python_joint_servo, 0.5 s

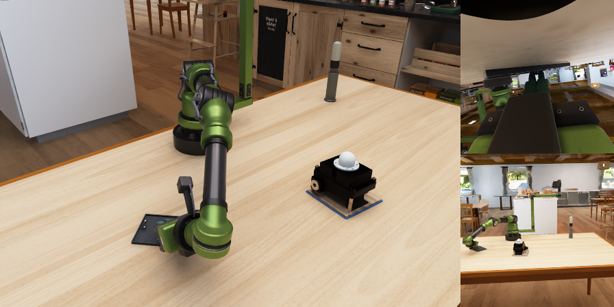R joints 29 80 -20 38 -77 154 -100, 300 -324 25, -86 10 -50, -12 -99 0, 6. Camera 875 -647 553, -66 58 -48, 66 75 0
arm.servo_j([0.507, 1.396, -0.342, 0.659, -1.346, 2.688, -1.752])
arm.gripper.move(0.006)

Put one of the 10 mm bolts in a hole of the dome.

arm.servo_j([0.479, 1.074, -0.142, 1.043, -1.061, 2.305, -1.390])
arm.gripper.move(0.004)
